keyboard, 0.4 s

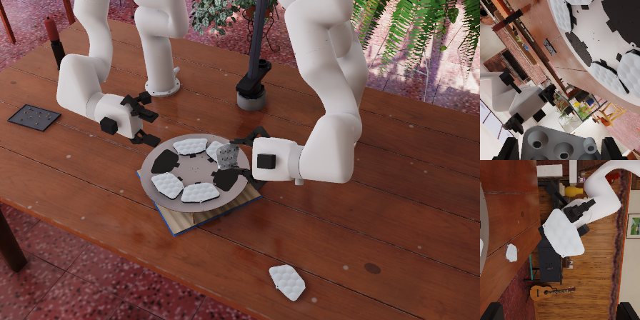R -229 785 907, 89 8 -44, 6 -100 -6, 80. L -6 806 830, -86 30 43, -3 79 -61, 61. Camera 1015, 0 70 71, 100 0 0

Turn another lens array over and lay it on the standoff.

R> d15 r4 s13 k3 l3 x1 L> a82 r19 w38 i25 q4 l1 x9
